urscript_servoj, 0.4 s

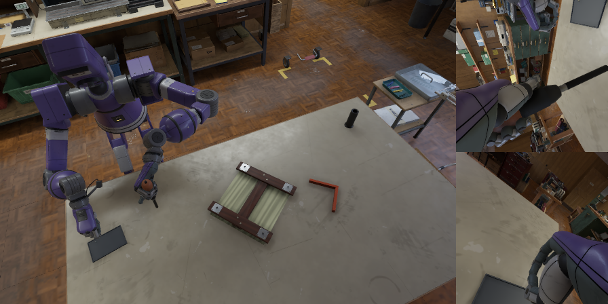R joints 63 26 -25 113 18 -95 32, 566 -173 126, 6 -3 -100, 100 -4 6, 0, tips 18 39 106, 20 52 108, 7 44 64, -10 42 57. L joints 117 46 -78 110 44 -50 -22, 647 95 310, 85 23 -47, -23 97 5, 0, tips 65 -96 79, 21 -30 71, 5 -25 64, -11 -25 57. Torso joints 378. Base. Camera 1136 202 1119, -58 19 -79, 37 93 -5
servoj([1.1033, 0.4590, -0.4291, 1.9761, 0.3136, -1.6651, 0.5618]) # right
rq_move(255) # right
set_thumb([0.018, 0.039, 0.106]) # right
set_index([0.020, 0.052, 0.108]) # right
set_middle([0.007, 0.044, 0.064]) # right
set_ring([-0.010, 0.042, 0.057]) # right
servoj([2.0418, 0.7974, -1.3668, 1.9208, 0.7637, -0.8753, -0.3854]) # left
rq_move(255) # left
set_thumb([0.065, -0.096, 0.079]) # left
set_index([0.021, -0.030, 0.071]) # left
set_middle([0.005, -0.025, 0.064]) # left
set_ring([-0.011, -0.025, 0.057]) # left
set_torso([0.378])
set_base([0.000, 0.000, 0.0000])

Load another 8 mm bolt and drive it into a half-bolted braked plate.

servoj([1.1345, 0.5096, -0.4243, 1.9991, 0.5133, -1.5891, 0.3316]) # right
rq_move(253) # right
set_thumb([0.018, 0.043, 0.104]) # right
set_index([0.019, 0.049, 0.106]) # right
set_ring([-0.010, 0.043, 0.057]) # right
servoj([2.0647, 0.7515, -1.3667, 1.8228, 0.9481, -0.8166, -0.4881]) # left
set_thumb([0.064, -0.096, 0.080]) # left
set_index([0.021, -0.030, 0.069]) # left
set_middle([0.006, -0.029, 0.061]) # left
set_ring([-0.012, -0.027, 0.053]) # left
